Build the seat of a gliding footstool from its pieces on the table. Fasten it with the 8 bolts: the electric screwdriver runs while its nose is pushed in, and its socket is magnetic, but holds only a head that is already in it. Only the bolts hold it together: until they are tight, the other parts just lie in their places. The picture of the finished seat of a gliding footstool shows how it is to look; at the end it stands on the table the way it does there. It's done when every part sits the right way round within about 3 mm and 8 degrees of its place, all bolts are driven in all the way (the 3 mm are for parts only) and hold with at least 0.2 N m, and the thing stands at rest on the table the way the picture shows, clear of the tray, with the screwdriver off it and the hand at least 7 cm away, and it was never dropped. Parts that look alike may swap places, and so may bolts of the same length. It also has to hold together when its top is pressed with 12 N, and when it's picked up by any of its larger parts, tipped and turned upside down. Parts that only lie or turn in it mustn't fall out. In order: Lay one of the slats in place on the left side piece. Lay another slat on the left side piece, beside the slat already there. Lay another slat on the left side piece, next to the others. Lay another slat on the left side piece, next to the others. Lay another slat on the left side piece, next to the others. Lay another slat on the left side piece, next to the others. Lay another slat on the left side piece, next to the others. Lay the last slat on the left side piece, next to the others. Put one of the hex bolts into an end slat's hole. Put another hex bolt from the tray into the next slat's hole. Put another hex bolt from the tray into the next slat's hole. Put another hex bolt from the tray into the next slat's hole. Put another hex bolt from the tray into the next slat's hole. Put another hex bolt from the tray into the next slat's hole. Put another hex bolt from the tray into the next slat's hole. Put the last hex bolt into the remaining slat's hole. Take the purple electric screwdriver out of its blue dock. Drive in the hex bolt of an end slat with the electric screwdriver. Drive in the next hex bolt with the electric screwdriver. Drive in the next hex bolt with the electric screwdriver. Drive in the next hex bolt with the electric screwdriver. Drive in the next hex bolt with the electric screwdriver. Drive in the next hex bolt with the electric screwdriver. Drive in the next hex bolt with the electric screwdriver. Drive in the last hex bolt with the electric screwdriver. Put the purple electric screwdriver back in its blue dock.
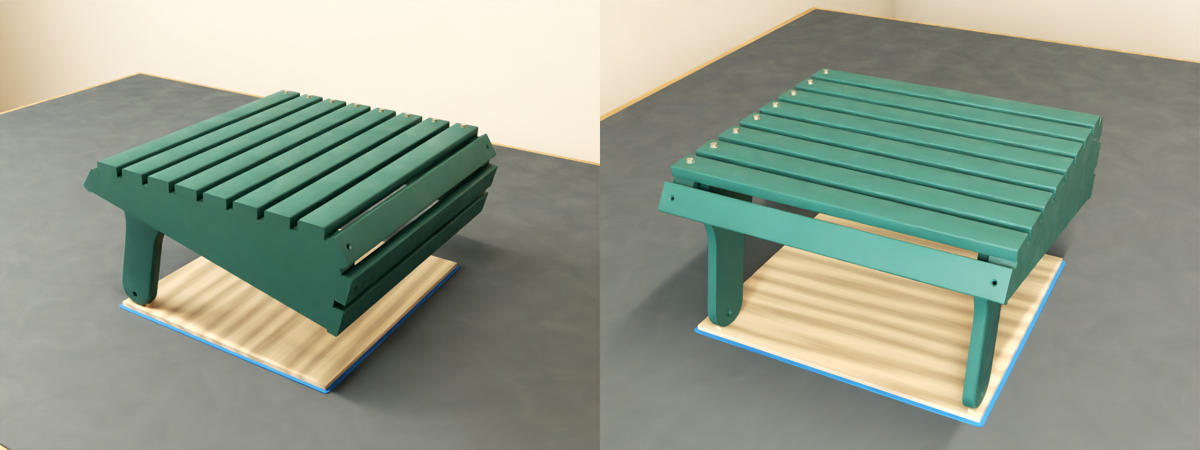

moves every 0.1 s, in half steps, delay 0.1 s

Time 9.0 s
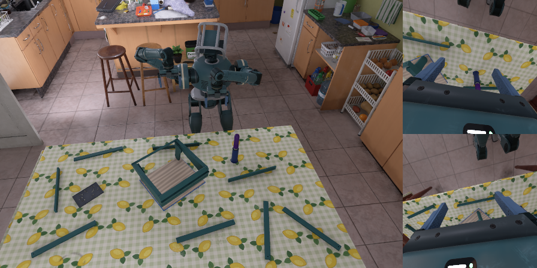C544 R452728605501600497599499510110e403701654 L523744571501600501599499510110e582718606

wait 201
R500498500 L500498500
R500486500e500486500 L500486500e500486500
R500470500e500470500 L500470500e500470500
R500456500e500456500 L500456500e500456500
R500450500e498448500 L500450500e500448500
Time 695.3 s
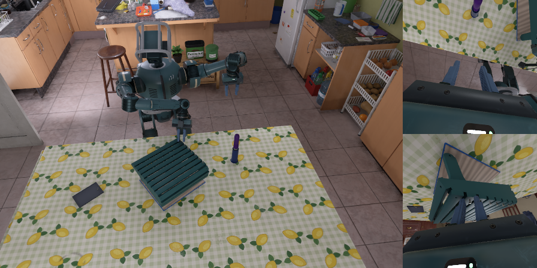C544 R470772524493578438599497485020e406706530 L542719563499600499401499487046e560699629

R490464510504502499523
R462470495509510498500
R435482479515516495500
R415492468518520492500
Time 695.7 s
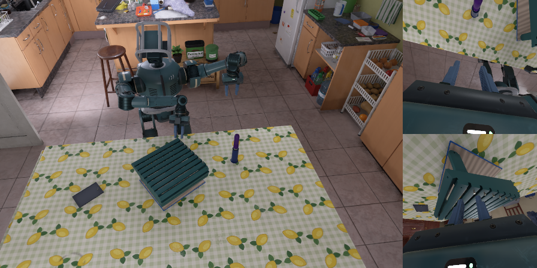C544 R465766525491581442598496480032e402703530 L542719563499600499401499487046e560699629

R406498462520522492500
R409500460520524492500
R410502461518524492500
R407506458518524492500
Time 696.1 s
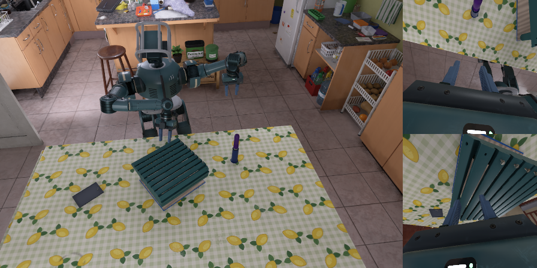C544 R445765516489589456593494463043e379704526 L542719563499600499401499487046e560699629

R405508458518522494500
R403506457516522493500
R405504458516524491500
R411504459516524491500
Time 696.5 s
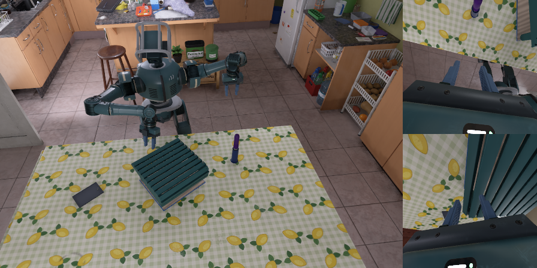C544 R424766507488595470585494447043e357709528 L542719563499600499401499487046e560699629

R412508461514524491500
R409510460512524493500e433514532
R407516460512524493500
R409524460510524492500
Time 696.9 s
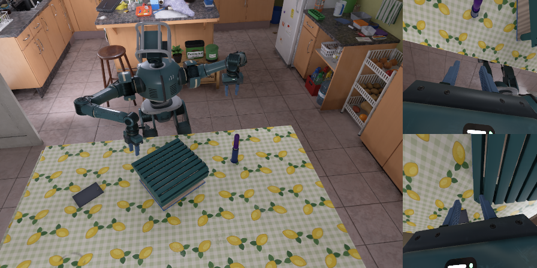C544 R405767497490598483573495432043e340713534 L542719563499600499401499487046e560699629

R410538461510522494500
R414550464507522496500
R419556469507522496500
R423556470505520495500
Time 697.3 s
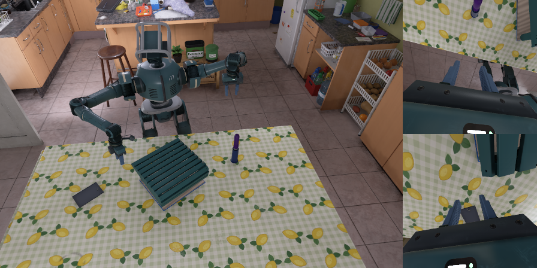C544 R385776489493599491560497420043e330719540 L542719563499600499401499487046e560699628

R424554466505520495500e482516514
R424554464503520495500
R427554463503520497500
R427558463503522497500
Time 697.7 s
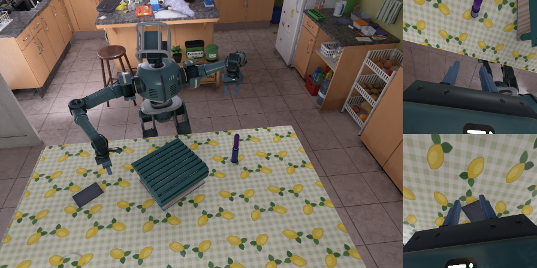C544 R369788481496600496547498412043e326723543 L542719563499600499401499487046e560699628

R428560463500522498500
R432560464500520498500
R441556470500518498500
R456550478500512500500
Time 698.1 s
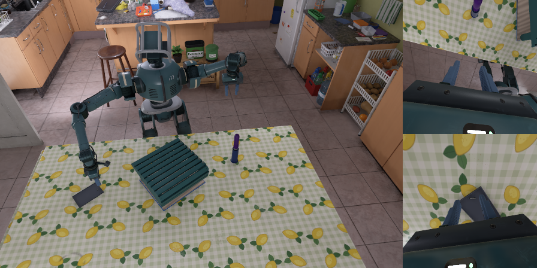C544 R353801473498600498533499405043e327728542 L542719563499600499401499487046e560699628

R472544487500506500500
R487538495
R496528499
R498514500
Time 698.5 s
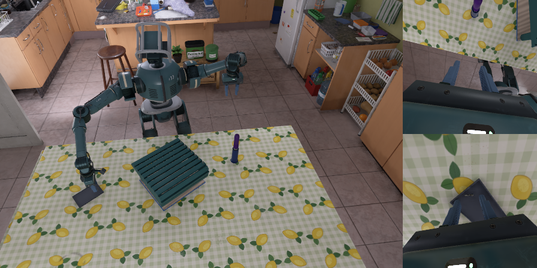C544 R348811471498600499528500404043e330733540 L542719563499600499401499487046e560699628

hold
hold
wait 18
R500500500500502500486
R500500502500504500500
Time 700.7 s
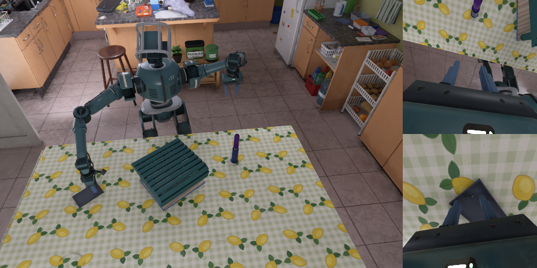C544 R348812471498600499528499404043e330733540 L542719563499600499401499487046e560699628

R498504501500510500500
R496506501500514500500
R497508503500518502500
R497508503500514502500
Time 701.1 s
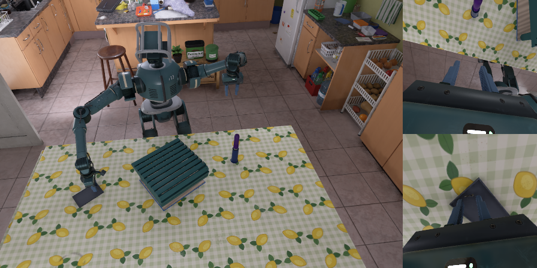C544 R347812471498600499522499402029e330734540 L542719563499600499401499487046e560699628

R498510501500508500500
R498512500
R500512500
R500498500
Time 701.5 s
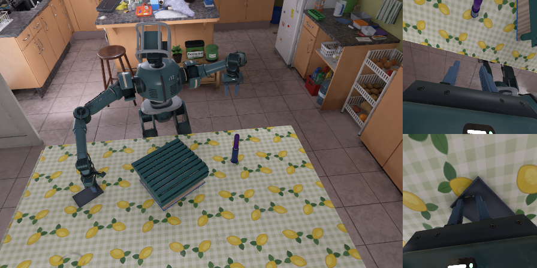C544 R347814471498600499515499401029e330734540 L542719563499600499401499487046e560699628

hold
hold
hold
R500502500
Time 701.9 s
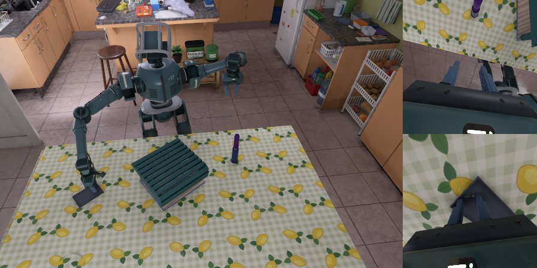C544 R347814471498600499515499401029e330734540 L542719563499600499401499487046e560699628

hold
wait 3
R502498500
R504498501
R506498499
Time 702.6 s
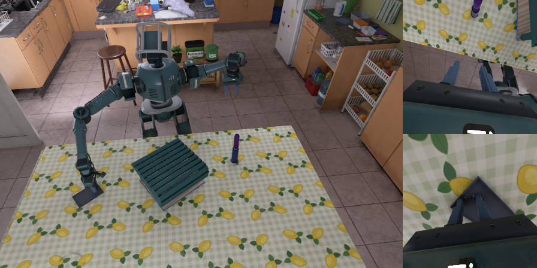C544 R347814471497600499515499401029e330734540 L542719563499600499401499487046e560699628

R508496500
R508496500
hold
hold
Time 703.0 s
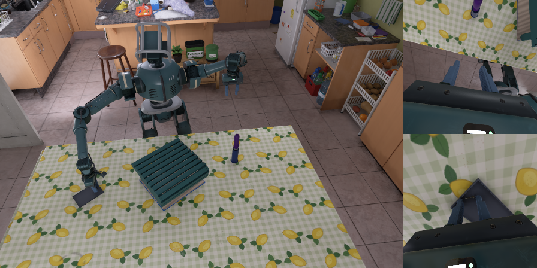C544 R348814471497600499515499401029e330734540 L542719563499600499401499487046e560699628

R500500500498500500471
R500500500
hold
hold
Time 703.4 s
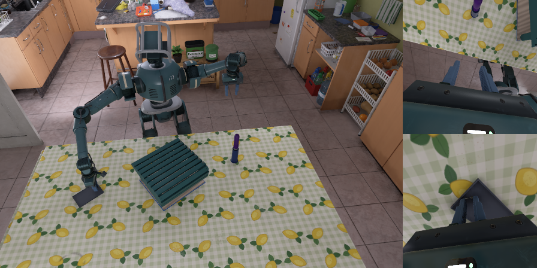C544 R348814471498600498515498401012e329734540 L542719563499600499401499487046e560699628

hold
hold
hold
hold
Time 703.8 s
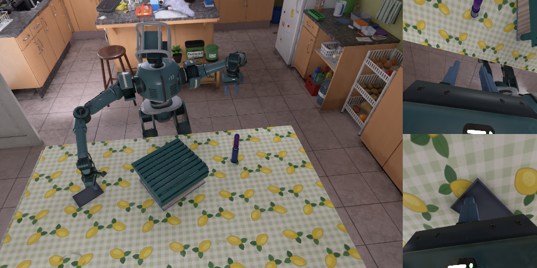C544 R348814471498600498515498401000e329734540 L542719563499600499401499487046e560699628

R500500500
hold
hold
hold
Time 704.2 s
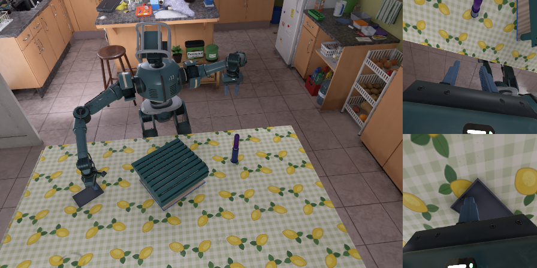C544 R348814471498600498515498401000e329734540 L542719563499600499401499487046e560699628

hold
hold
hold
hold
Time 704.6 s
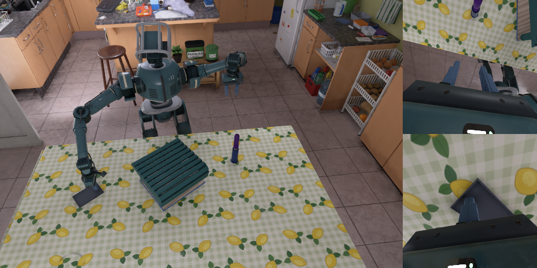C544 R348813471498600498515498401000e329734540 L542719563499600499401499487046e560699628

hold
hold
hold
hold
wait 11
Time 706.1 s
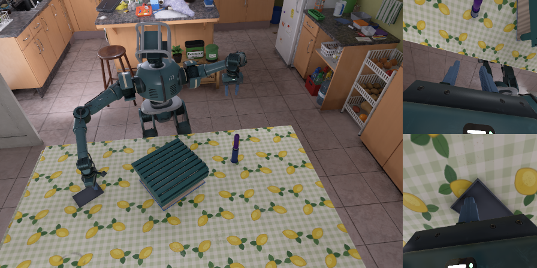C544 R348813471498600498515498401000e329734540 L542719563499600499401499487046e560699628

hold
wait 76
R500500500500498500536
R500500500500488500500
R498498500500474500500
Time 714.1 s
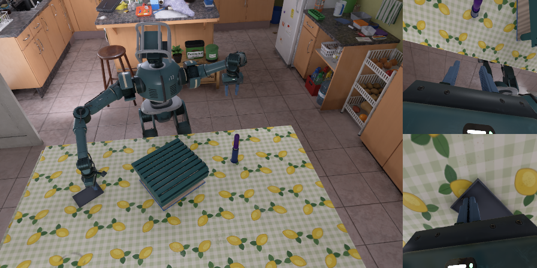C544 R348813471498600498517498401007e329734540 L542719563499600499401499487046e560699628

R498496500500460500500
R497496497500448500500
R499496498500442500500
R499494498500438500500
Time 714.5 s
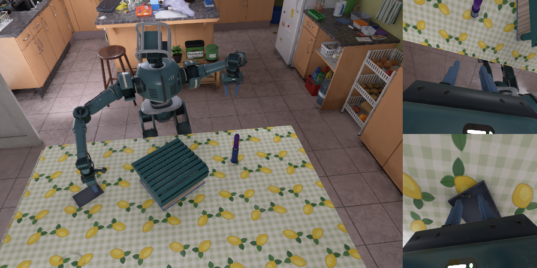C544 R347813471498600497548498412036e329734541 L542719563499600499401499487046e560699628

R496494499502438500500
R496496499502438500500
R499496498500442500500
R499496498500448500500
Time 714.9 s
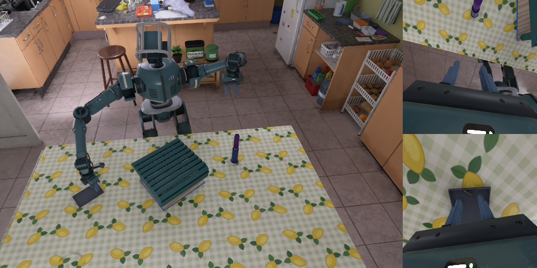C544 R346812472500600497582499443036e329734540 L542719563499600499401499487046e560699628

R499496498500460500500
R500498498500474500500
R500498500500488500500
hold
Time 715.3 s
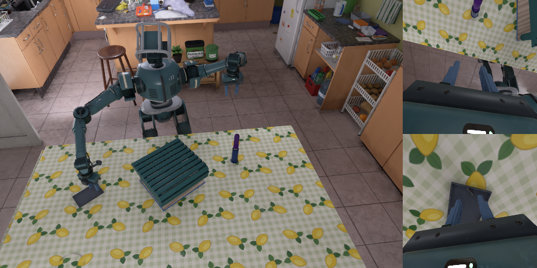C544 R346811472500600497594499467036e330734540 L542719563499600499401499487046e560699628

hold
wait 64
R500502500
R500508502
R499510506500498502500
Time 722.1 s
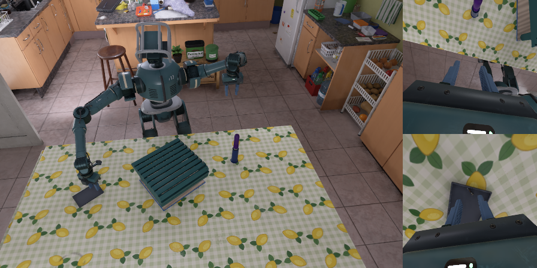C544 R346811472500600497594499467036e330734540 L542719563499600499401499487046e560699628

R499512506
R499512504
R500512502
R500510500
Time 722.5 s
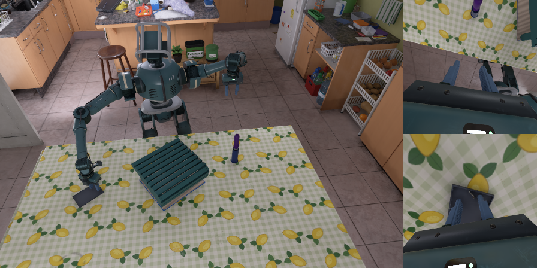C544 R346814473499600497595500468036e329735541 L542719563499600499401499487046e560699628

R500510500
R500510500
R500508500
R500500500
